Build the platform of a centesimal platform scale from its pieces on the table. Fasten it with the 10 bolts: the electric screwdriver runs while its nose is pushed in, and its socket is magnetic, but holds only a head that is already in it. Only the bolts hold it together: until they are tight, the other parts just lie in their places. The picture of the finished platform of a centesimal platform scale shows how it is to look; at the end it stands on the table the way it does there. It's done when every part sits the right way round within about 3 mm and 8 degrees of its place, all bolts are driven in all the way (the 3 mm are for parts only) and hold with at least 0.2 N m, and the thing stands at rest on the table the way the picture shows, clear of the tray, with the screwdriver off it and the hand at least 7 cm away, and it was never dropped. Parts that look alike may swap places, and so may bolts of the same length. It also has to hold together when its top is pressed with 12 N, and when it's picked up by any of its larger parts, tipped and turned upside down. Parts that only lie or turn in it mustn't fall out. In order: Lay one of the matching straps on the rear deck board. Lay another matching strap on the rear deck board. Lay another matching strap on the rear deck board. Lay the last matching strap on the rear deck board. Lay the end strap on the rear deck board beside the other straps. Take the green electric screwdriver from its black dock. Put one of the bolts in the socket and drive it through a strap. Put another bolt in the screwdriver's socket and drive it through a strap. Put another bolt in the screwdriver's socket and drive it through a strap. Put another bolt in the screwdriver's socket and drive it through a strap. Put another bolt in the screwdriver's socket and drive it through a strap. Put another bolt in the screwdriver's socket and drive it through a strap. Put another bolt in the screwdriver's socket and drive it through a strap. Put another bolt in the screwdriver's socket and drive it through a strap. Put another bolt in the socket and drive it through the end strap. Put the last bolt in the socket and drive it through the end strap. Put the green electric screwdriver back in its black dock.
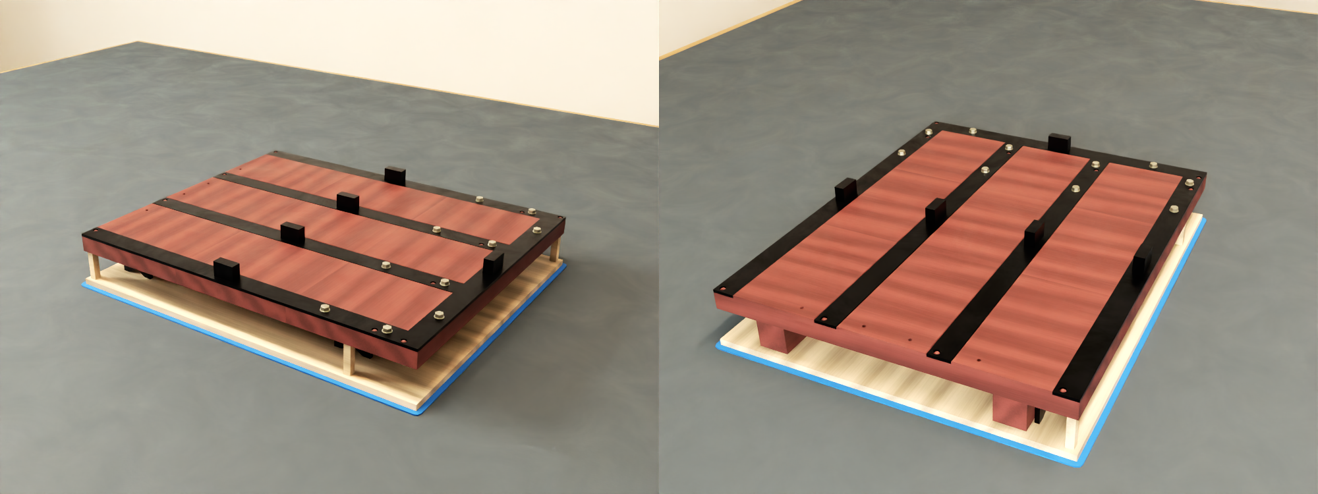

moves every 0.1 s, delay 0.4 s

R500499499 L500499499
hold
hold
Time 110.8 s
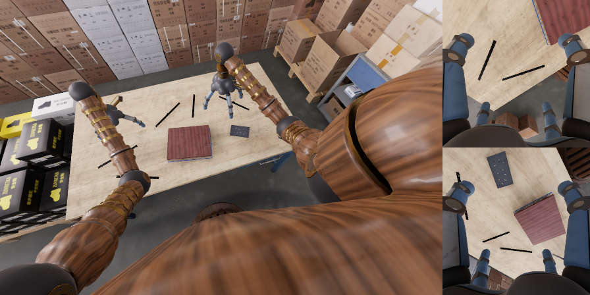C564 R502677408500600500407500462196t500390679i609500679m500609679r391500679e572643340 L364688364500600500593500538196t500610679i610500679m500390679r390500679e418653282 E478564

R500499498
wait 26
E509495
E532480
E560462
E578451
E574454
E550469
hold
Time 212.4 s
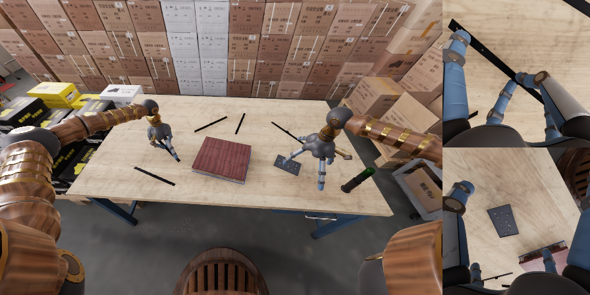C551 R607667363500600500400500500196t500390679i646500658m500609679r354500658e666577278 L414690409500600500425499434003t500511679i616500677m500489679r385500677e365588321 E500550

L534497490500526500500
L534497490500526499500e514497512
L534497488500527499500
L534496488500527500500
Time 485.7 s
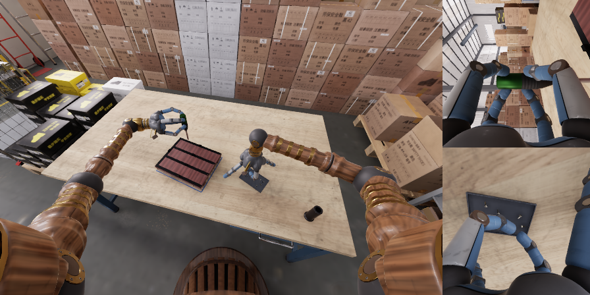C551 R540699368500600500474500597010t500485663i645500659m500514663r355500658e628622311 L444653424599500516511571431044t500533677i532501677m498470677r469499677e380631309 E500550

Lt497476487
Lt497476487
Lt497476487
Lt497476487
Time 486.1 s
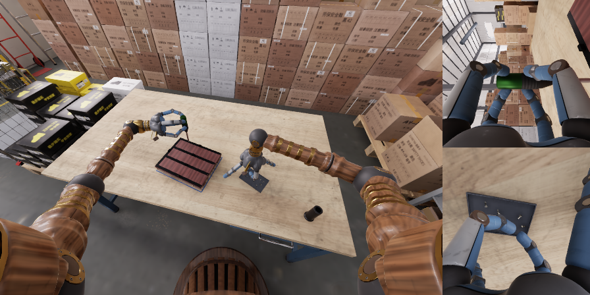C551 R540699368500600500474500597010t500485663i645500659m500514663r355500658e628622311 L444655424598501517512571431044t500533677i532501677m498470677r469499677e381632309 E500550

Lt497476487
Lt497476487
Lt497476487
Lt497476487
Lt497476487
Lt497476487
Lt497476487
Lt497476487
Lt497476487
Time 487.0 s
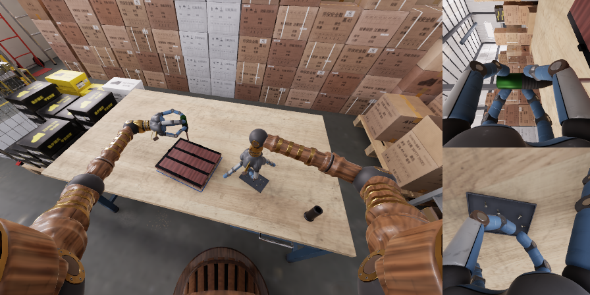C551 R540699368500600500474500597010t500485663i645500659m500514663r355500658e628622311 L444655424598501517512571431044t500533677i532501677m498470677r469499677e381632309 E500550

Lt497476487
Lt497476487
Lt497476487
Lt497476487
Lt497476487
Lt497476487
Lt497476487
Lt497476487
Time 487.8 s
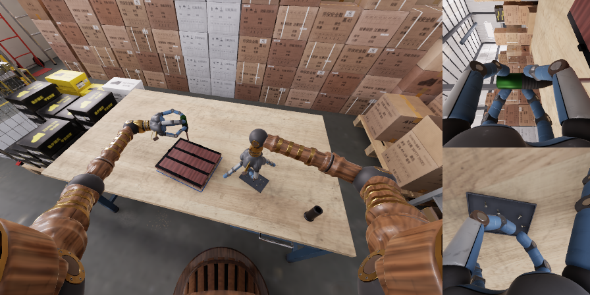C551 R540699368500600500474500597010t500485663i645500659m500514663r355500658e628622311 L444655424598501517512571431044t500533677i532501677m498470677r469499677e381632309 E500550

Lt497476487
Lt497476487
Lt497476487
Lt497476487
Lt497476487
Lt497476487
Lt497476487
Lt497476487
Lt497476487i468481481
Lt497476487
Lt497476488
Lt497476488
Lt497476487
Lt497476487
Lt497476487
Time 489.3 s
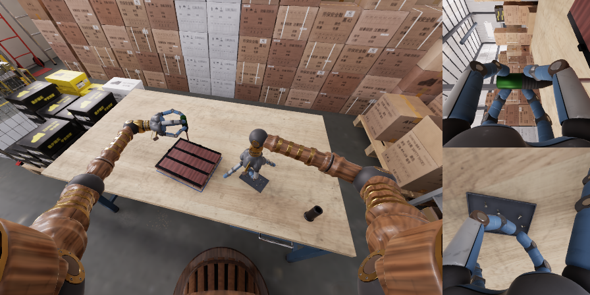C551 R540699368500600500474500597010t500485663i645500659m500514663r355500658e628622311 L444655424598501517512571431044t500533677i532501677m498470677r469499677e381632309 E500550

Lt497476487
Lt497476487
Lt497476487
Lt497476487
Lt497476487
Lt497476487
Lt497476487
Lt497476487
R499503498 Lt497476487
R496510497 Lt497476487
R495515497500499500500 Lt497476487
R496516498 Lt497476487
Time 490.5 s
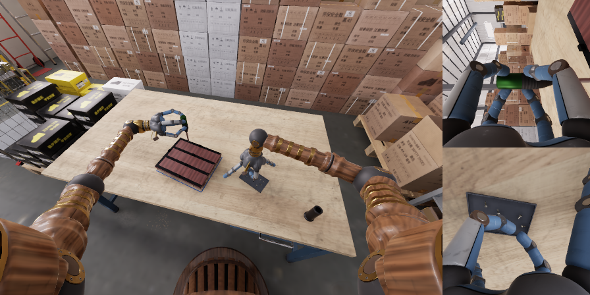C551 R540699368500600500474500597010t500485663i645500659m500514663r355500658e628622311 L444655424598501517512571431044t500533677i532501677m498470677r469499677e381632309 E500550

R497515498 Lt497476487
R498511498 Lt497476487
R500508498 Lt497476487
R501506498 Lt497476487
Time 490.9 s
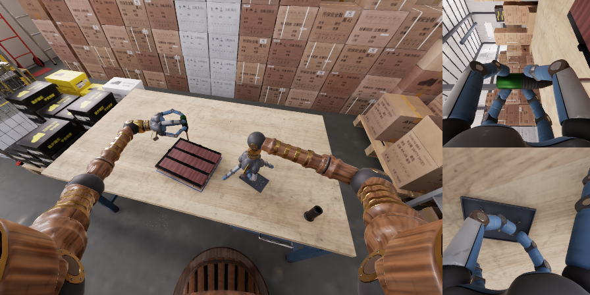C551 R538704367500600500473500596010t500485663i645500659m500514663r355500658e626624311 L444655424598501517512571431044t500533677i532501677m498470677r469499677e381632309 E500550

R501504499 Lt497476487
Lt497476487
Rm500501501 Lt497476487
Rt500501501m500499501 Lt497476487
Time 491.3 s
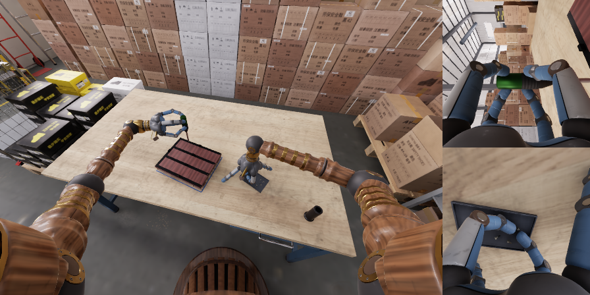C551 R538709367500600500473500596009t500486663i645500659m500514663r355500658e625627310 L444655424598501517512571431044t500533677i532501677m498470677r469499677e381632309 E500550

Rt500504501m500496501 Lt497476487
Lt497476487
Rt500504501m500496501 Lt497476487
Rt500504501m500496501 Lt497476487
Rt500499501m500501501 Lt497476487
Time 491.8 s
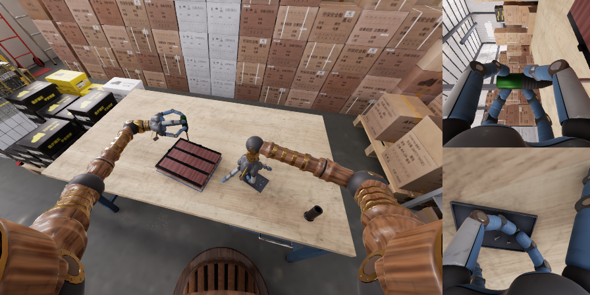C551 R538709367500600500473500596008t500486662i645500659m500513662r355500658e625628310 L445655424598500517512571431044t500533677i532501677m498470677r469499677e381632309 E500550

Rt500501500i499500500m500498499r501500501 Lt497476487
Ri497500502r503500503 Lt497476487
Ri497500502r504500504 Lt497476487
R500499498i499500500r504500504 Lt497476487
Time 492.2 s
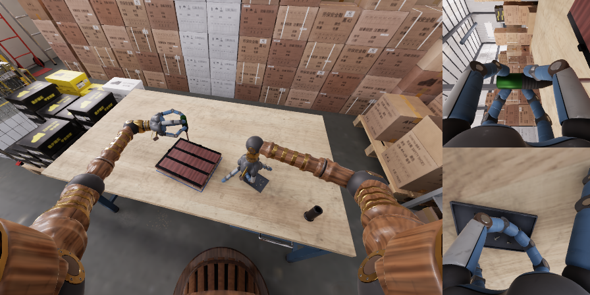C551 R538709367500600500473500596000t500492662i645500659m500508662r355500658e625627310 L445655424598501517512571431044t500533677i532501677m498470677r469499677e381632309 E500550

R500497498e500496504 Lt497476487
R501494499r502500501 Lt497476487e500495505
R501491500i504500497r501500501 Lt497476487
R500490499r503500502 Lt497476487
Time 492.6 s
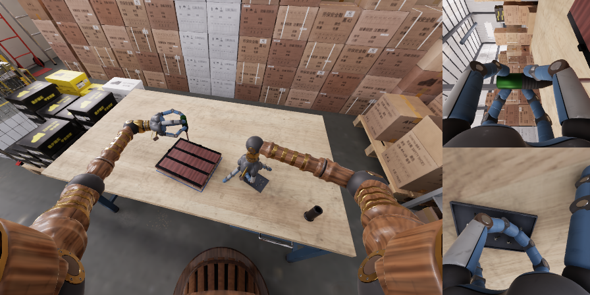C551 R538709367500600500473500596000t500493661i638500665m500508661r357500660e625628310 L445655424598501517512571431044t500533677i532501677m498470677r469499677e381632309 E500550

R500491498r504500503 Lt497476487
R501494499r502500501 Lt497476487
Rr502500501 Lt497476487
Rr502500501 Lt497476487
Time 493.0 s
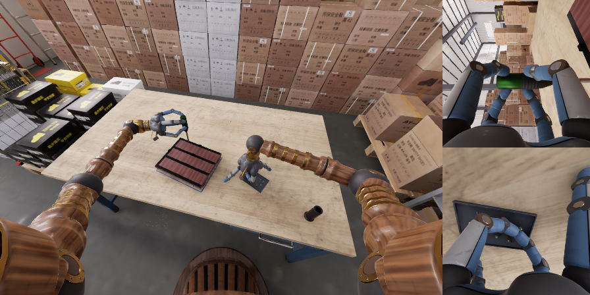C551 R538707367500600500473500596000t500493662i635500667m500508662r361500663e625626311 L444655424598501517512571431044t500533677i532501677m498470677r469499677e380631309 E500550

Lt497476487
Lt497476487
Lt497476487
Lt497476487
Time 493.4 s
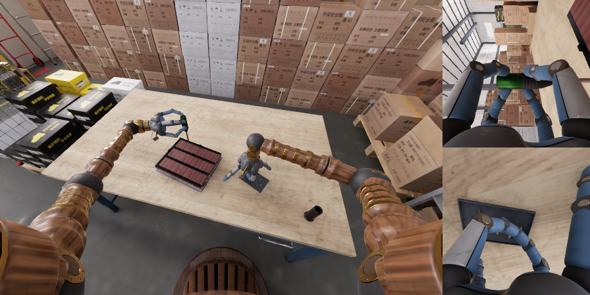C551 R538705367500600500473500596000t500493662i639500664m500508662r365500666e626625311 L444655424598501517512571431044t500533677i532501677m498470677r469499677e380631309 E500550

Lt497476487
R500503499 Lt497476487
R500508499 Lt497476487
R501509499 Lt497476487
R501507499 Lt497476487
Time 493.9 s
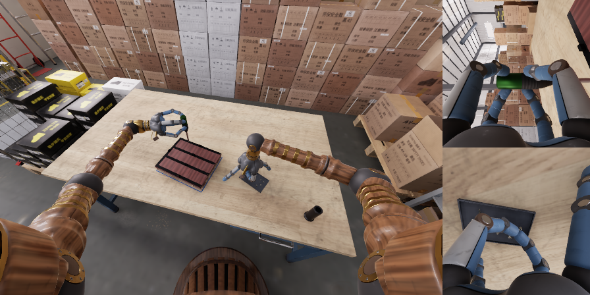C551 R538705367500600500473500596000t500493662i639500664m500508662r366500667e626625311 L444655424598501517512571431044t500533677i532501677m498470677r469499677e380631309 E500550

R501503499m500499500 Lt497476487
Ri501500500m500501500 Lt497476487
Rt500499500 Lt497476487
Rt500498500m500502500 Lt497476487
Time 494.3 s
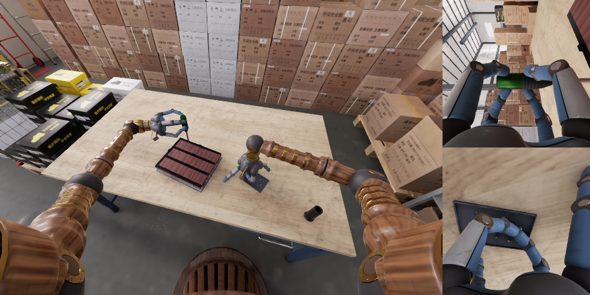C551 R538708367500600500473500596000t500493662i639500664m500508662r366500667e625626311 L444655424598501517512571431044t500533677i532501677m498470677r469499677e380631309 E500550

Rt500494500i502500498m500505500r497500498 Lt497476487
Rt500494501i504500496m500506501r493500495 Lt497476487
Ri505500496r491500493 Lt497476487
Ri505500496r492500494 Lt497476487
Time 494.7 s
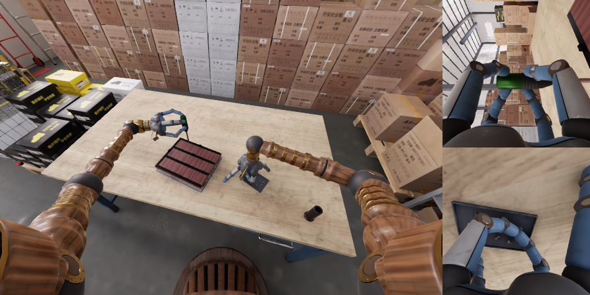C551 R538709367500600500473500596000t500492662i639500664m500509662r366500667e625627311 L444655424598501517512571431044t500533677i532501677m498470677r469499677e380631309 E500550

Rt500499500i503500497r495500496 Lt497476487
Rr497500498 Lt497476487
R500497499i501500499 Lt497476487
R500493499 Lt497476487
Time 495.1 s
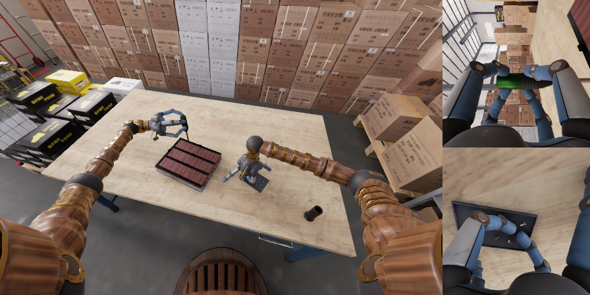C551 R538709367500600500473500596009t500486663i644500659m500514663r357500660e625627310 L444655424598501517512571431044t500533677i532501677m498470677r469499677e380631309 E500550

R501493499r499500499 Lt497476487
Lt497476487
Lt497476487
Lt497476487
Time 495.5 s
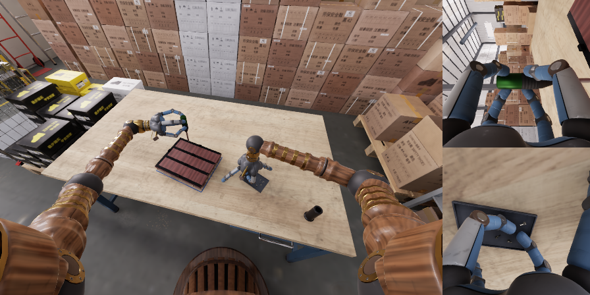C551 R538708367500600500473500596010t500485663i645500658m500515663r355500659e625627311 L444655424598501517512571431044t500533677i532501677m498470677r469499677e380631309 E500550

Lt497476487
Lt497476487
Lt497476487
Lt497476487
R501496499 Lt497476487
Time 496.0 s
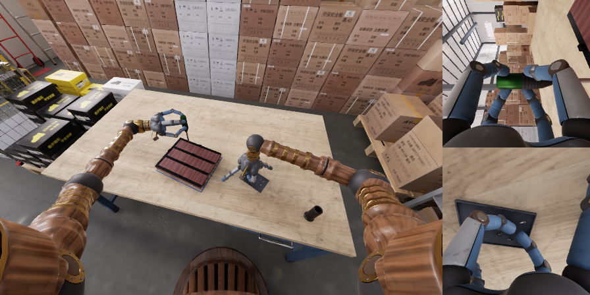C551 R538707367500600500473500596010t500485663i646500658m500515663r354500658e625626311 L444655424598501517512571431044t500533677i532501677m498470677r469499677e380631309 E500550

R503490500 Lt497476487
R505486501 Lt497476487
R505485501 Lt497476487
R505486500 Lt497476487
R505489500e503492504 Lt497476487
R504493500 Lt497476487
Lt497476487
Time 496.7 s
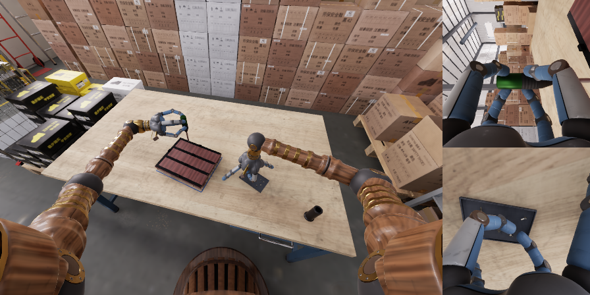C551 R539702367500600500473500596010t500485663i646500658m500515663r354500658e627624311 L444655424598500517512571431044t500533677i532501677m498470677r469499677e380631309 E500550

Lt497476487
Lt497476487
Lt497476487
Lt497476487
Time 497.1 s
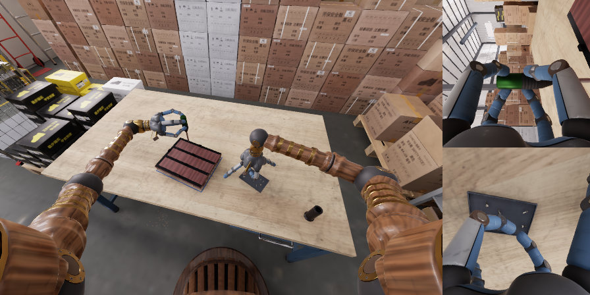C551 R540698368500600500473500596010t500485663i646500658m500515663r354500658e628622311 L444654424598500517512571431044t500533677i532501677m498470677r469499677e380631309 E500550

Lt497476487
Lt497476487
Lt497476487
Lt497476487
Lt497476487
Lt497476487
Lt497476487
Lt497476487
Lt497476487
Lt497476488
Lt497476488
Lt497476487
Lt497476487
